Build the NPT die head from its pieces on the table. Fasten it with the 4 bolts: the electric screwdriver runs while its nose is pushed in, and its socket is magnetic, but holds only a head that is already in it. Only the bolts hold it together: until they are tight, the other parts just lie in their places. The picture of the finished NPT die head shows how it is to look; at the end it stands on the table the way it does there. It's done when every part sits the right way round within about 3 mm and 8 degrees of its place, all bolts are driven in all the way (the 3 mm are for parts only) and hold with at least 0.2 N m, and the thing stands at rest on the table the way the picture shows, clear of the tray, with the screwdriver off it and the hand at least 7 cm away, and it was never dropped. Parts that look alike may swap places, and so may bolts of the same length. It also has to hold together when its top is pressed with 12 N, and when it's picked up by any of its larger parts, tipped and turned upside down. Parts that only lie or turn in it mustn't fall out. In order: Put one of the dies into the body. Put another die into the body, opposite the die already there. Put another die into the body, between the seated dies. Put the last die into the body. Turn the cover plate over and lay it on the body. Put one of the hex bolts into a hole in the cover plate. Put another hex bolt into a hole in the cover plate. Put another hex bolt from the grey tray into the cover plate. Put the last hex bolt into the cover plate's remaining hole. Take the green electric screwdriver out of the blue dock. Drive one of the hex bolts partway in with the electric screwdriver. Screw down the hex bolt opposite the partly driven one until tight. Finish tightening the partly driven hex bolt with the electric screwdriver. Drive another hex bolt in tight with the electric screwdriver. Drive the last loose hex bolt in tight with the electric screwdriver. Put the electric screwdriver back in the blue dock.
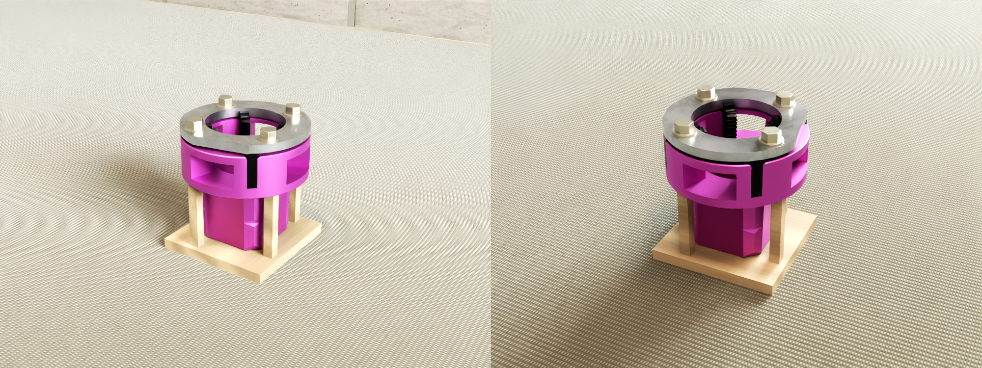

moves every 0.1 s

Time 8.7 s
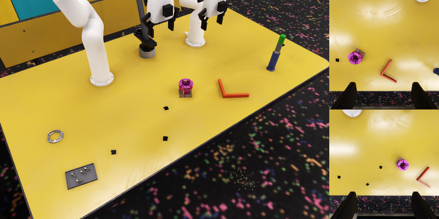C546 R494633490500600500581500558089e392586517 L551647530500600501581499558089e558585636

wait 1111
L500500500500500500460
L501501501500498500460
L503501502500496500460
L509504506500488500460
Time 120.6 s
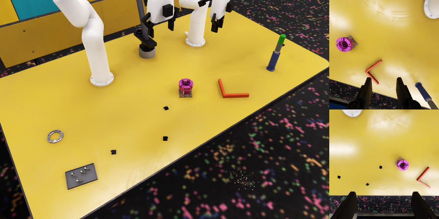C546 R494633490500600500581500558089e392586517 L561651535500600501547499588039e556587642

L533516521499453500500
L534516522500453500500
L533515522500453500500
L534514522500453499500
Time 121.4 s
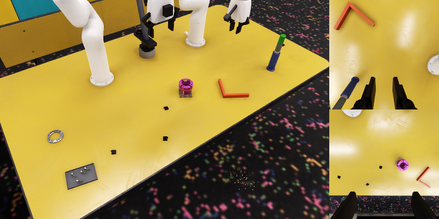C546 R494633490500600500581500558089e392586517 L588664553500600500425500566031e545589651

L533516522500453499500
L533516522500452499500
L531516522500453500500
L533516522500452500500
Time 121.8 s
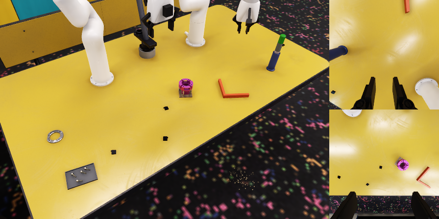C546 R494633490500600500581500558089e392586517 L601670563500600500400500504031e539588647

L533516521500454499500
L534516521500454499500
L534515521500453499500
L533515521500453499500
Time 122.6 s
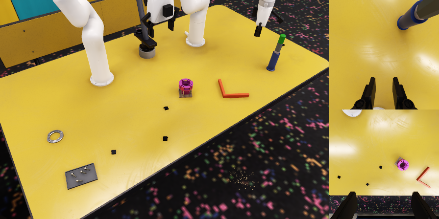C546 R494633490500600500581500558089e392586517 L628683580501600500471501404031e542584631

L533516522500452500500
L533515521500454500500
L534516522500453499500
L533515520500454499500
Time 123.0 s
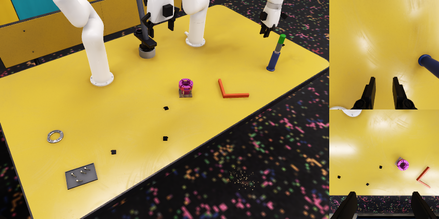C546 R494633490500600500581500558089e392586517 L641690589500600501537501407031e552583622

L534515521500452499500
L534515521500452500500
L533515520499453500500
L533516521500453499500
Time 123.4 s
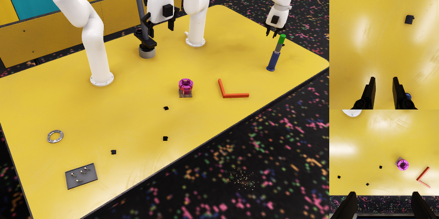C546 R494633490500600500581500558089e392586517 L655696598499600501588501452031e564585615

L532516520500454499500
L533516521500453499500
L532515521500454500500e530515481
L533516522500453500500
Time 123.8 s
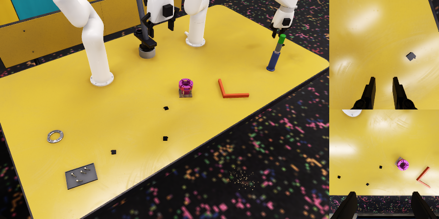C546 R494633490500600500581500558089e392586517 L669703606499600501599501516031e576590608

L532518521500454499500
L529523520500459499500
L524527515500467499500
L516527510500478499500
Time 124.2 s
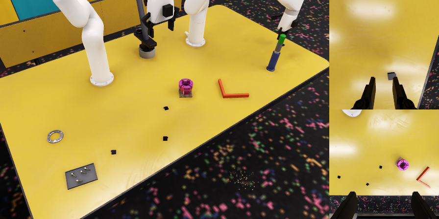C546 R494633490500600500581500558089e392586517 L680712614499600500574501567031e589599602

L509523505500488499500
L504516501
L501511500500499500500
L500504501
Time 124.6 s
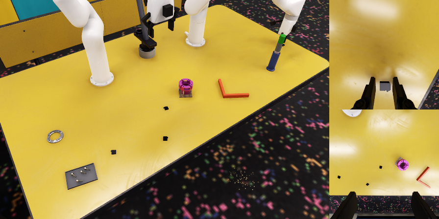C546 R494633490500600500581500558089e392586517 L683719615499600500566500575031e594604600

hold
hold
hold
hold
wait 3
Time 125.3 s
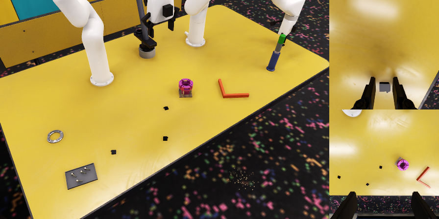C546 R494633490500600500581500558089e392586517 L682719615499600500566500575031e594604600

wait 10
L501500501499501499500
L501501501
L500502501500501500500
L500504499
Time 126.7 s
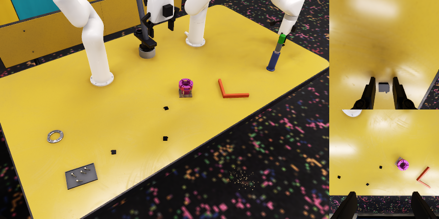C546 R494633490500600500581500558089e392586517 L683719616500600499567500574031e594604600

L501505500
L501504501
L500502500
hold
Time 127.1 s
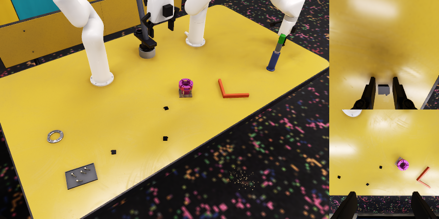C546 R494633490500600500581500558089e392586517 L683721616500600500567500574031e594605600

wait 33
L500500500500500500469
hold
hold
hold
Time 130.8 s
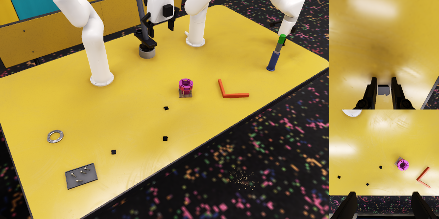C546 R494633490500600500581500558089e392586517 L683721616500600500567500574022e594604600

hold
hold
hold
hold
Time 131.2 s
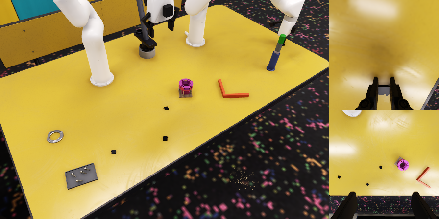C546 R494633490500600500581500558089e392586517 L683721615500600500567500574020e594604600

R500500500500501500460
R501501500500503499460 L500497501
R503504501501507499460 L500491501
R508509504503516497460 L500479500
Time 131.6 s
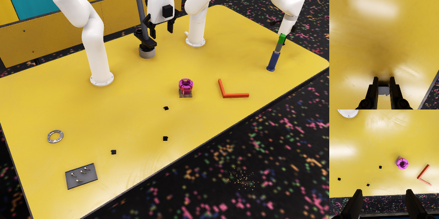C546 R495634490501600501585498552069e392586518 L683719616500600500567500574020e594604600

R513515506505527495460 L498474497500501500500
R517520507507537494460 L491475492499503501500
R519522508510542494461 L482483488498506503500
R521524509512544494500 L472488480497510504500
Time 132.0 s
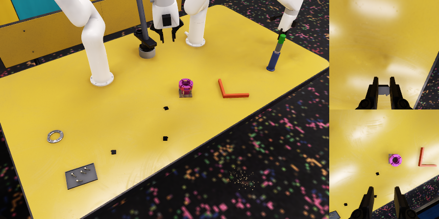C546 R502642493511599509599489501032e393585520 L678710612498600498572503570020e588598602

R521524507513544494500 L464490473496514505500
R521524508514544496500 L458493468495516506500
R521523509516544497500 L456493467495516506500
R521524509518545498500 L455493466494517505500
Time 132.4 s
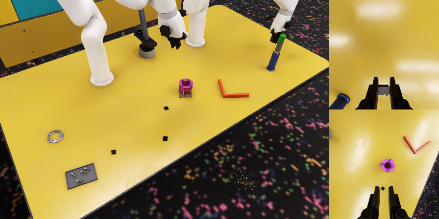C546 R510652497524595518580491441016e395585522 L661706599490599493585512552020e577591605

R521523508518543498500 L455493466494516505500
R521525508520543500500 L455492467493516505500
R521524508521541500500 L456492467493516505500
R520524508523541502500 L456493468493516504500
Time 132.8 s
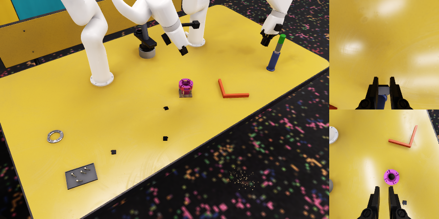C546 R519661500537589526533514407016e400584523 L642703586481597487593522529020e567587610

R520523508524540502500 L456493467493516504500
R521524509526540503500 L456492467492516504500
R521525509527539505500 L455492467491516504500
R522524508528537506500 L456493467491516503500
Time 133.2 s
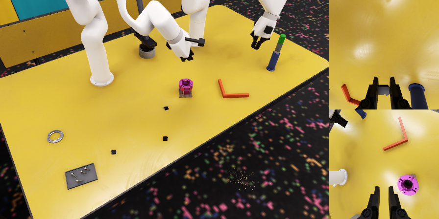C546 R527671503548581534478548415016e408583522 L624700572473594481596528505020e558584616

R521523508528535506500 L455493467491516503500
R519521507526531506500 L456494468491515503500
R516516506523526505500 L456494468490515503500
R511512504516518503500 L454494467490515503500
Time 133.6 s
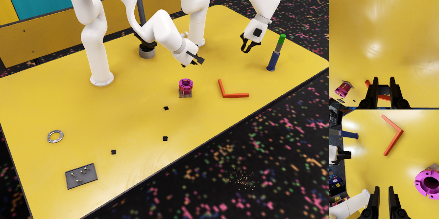C546 R534679506556573540445569452016e418583521 L606698559465590476593531480020e553583620

R506506502509510502500 L454493466489515502500
R503502501 L454493466489514502500
R501500501501501500500 L456493468489514502500
L456492468489514501500
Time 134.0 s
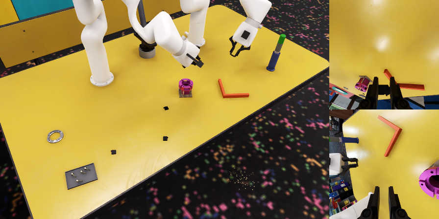C546 R535680507557571540442570459016e421583521 L588695545458586470586528457020e549583623

L456492468488514501500
L455492467487514501500
L456492467487513501500
L456492467487513501500
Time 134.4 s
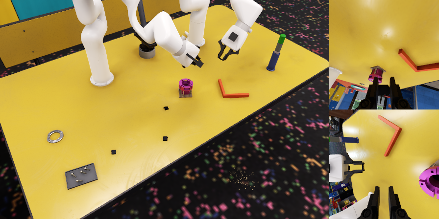C546 R535680507557571540442570459016e420583521 L569691532450580465575520437020e547583623

L457493468487512500500
L457493467487512500500
L458493468487512500500
L463494472488510500500
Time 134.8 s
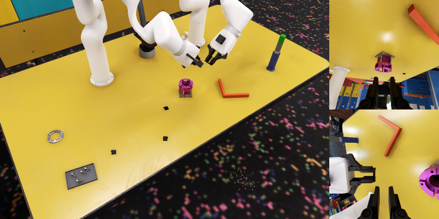C546 R535680507557571540442570459016e420583521 L552689519444573461562507422020e548583619

L472495479491507500500
L482496486494504500500
L491498493497502500500
hold
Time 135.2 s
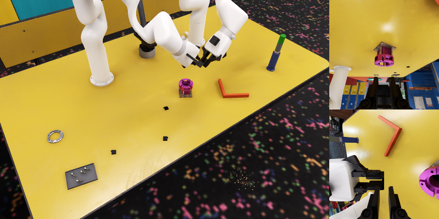C546 R535680507557571540442570459016e420583521 L545688514442570459558501419020e548583617

hold
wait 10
R501500500
R501501501
R503502502500501500500
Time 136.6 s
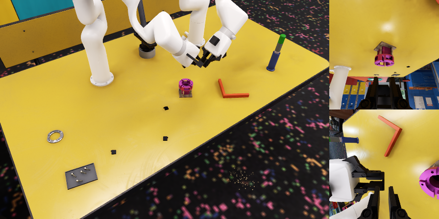C546 R536680507558571540442570459016e421583521 L545688514441570459558501419020e548583617

R505505504
R507507505500501500500
R507508505
R506506504
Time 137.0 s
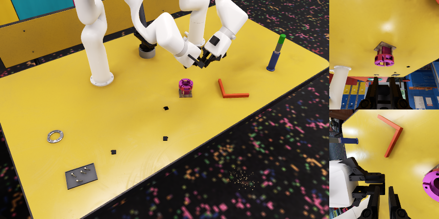C546 R538682508558571540441570460016e424584521 L545688514442570459558501419020e548583617

R504505503
R502501501500500500484
hold
hold
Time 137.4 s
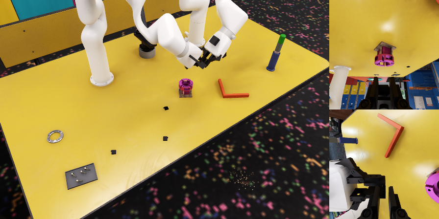C546 R539684509558571540441570459016e425584521 L545688514441570459558501419020e548583617

hold
hold
hold
hold
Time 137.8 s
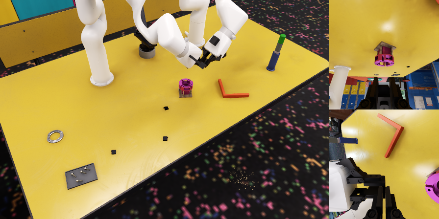C546 R539684509558571540441570459005e425584521 L545688514441570459558501419020e548583617

hold
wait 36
L500500500500500500515
L500500500500500500511
hold
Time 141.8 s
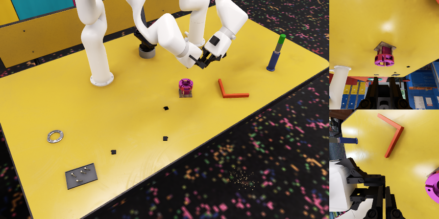C546 R539684509558571540441570459004e425584521 L545688514441570459558501419023e548583617

hold
hold
hold
L501499500
L503498502
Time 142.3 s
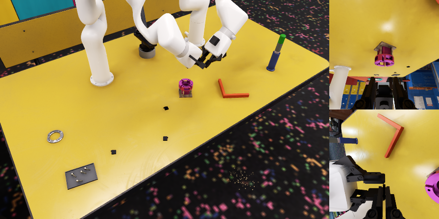C546 R539683509558571540441570459004e425584521 L545688514441570459558501419031e548583617

L508496505499500499500
L514493510499501499500
L517492513497503498500
R500501500499499500500 L516492513493508496500
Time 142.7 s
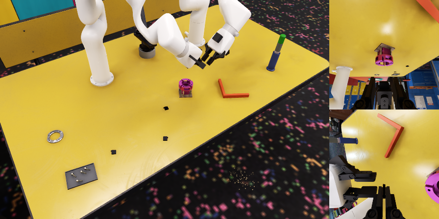C546 R539683509558571540441570459004e425584521 L550685517442570458557498418031e547583621

R499501499495495499500 L510495512489515492500
R498502498489489497500 L510495511482522487500
R498502496483481495500 L508495511478528484500
R497504495477474494500 L509495512475531482500e502501513
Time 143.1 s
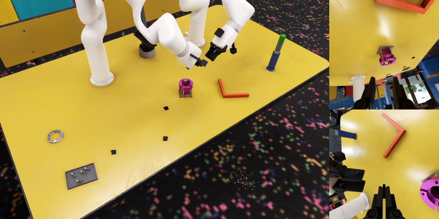C546 R538684508555574538452565442004e425584521 L554683522442570459529471409031e546583625

R496504493474469493500 L510494512474532481500
R495505494473466494500 L509496513475532482500
R495505493473465494500 L509495513475531482500
R495505493474463495500 L509495513475531482500
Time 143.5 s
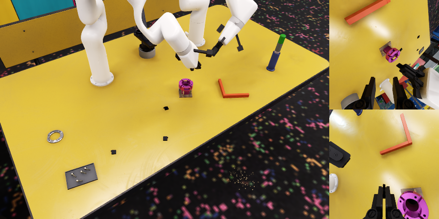C546 R537686506546583532494539408004e426584521 L558681527442570459477438425031e547584631

R495505493476463496500 L508495511477528484500
R495504493477462496500 L506497508482522487500
R495504493478461497500 L505498506488515491500
R495504492479460498500 L502499503494509495500
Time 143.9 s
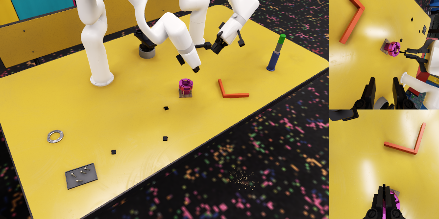C546 R535688503536590525546506411004e427584521 L561679531442571459445429455031e547584634

R496504493481460499500
R496504494482459499500 L500500500
R495504494482458500500 L500500500500500500500
R495504493483457501500
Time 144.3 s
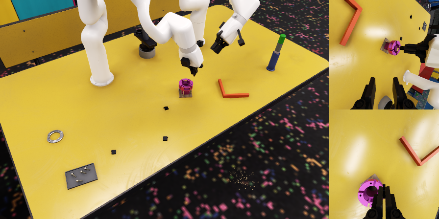C546 R533690500526595519583488446004e429585520 L561679531442571460443429458031e547584634

R495504493485457502500 L500500500
R495505493487458504500
R495504494488457504500
R495504493489456505500
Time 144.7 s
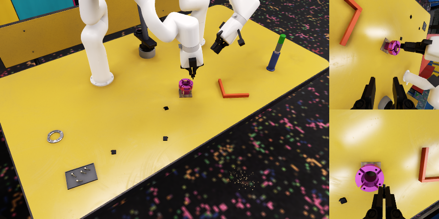C546 R531691497512599510598486514004e432586520 L561679531442571460443429458031e547584634

R495505493491457505500
R496507494493461506500
R497509495494468505500
R497514496496476504500
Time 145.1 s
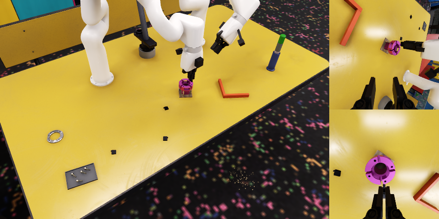C546 R529694495502600503576497565004e436587519 L561679531442571460443429458031e547584634

R498515498498486502500
R499511498499494501500
R500505500
R500502500
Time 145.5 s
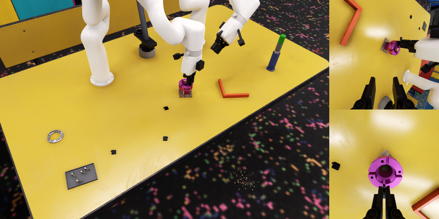C546 R529698494499600501567500574004e439588519 L561679531442571460443429458031e547584634

hold
hold
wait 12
R499500501500500501500
R499501501
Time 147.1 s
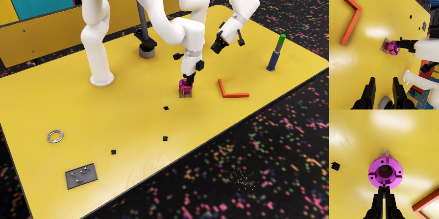C546 R528699494499600501567500574004e439588519 L561679531442571460443429458031e547584634

R500502501500500501500
R500504500
R500504500
R500505500
